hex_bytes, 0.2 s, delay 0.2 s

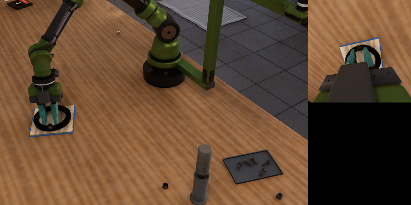R -339 762 846, 2 97 -25, -100 -1 -9, 25. Camera 802, 0 63 78, 100 0 0

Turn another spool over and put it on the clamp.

8EF6F874F800800800B32
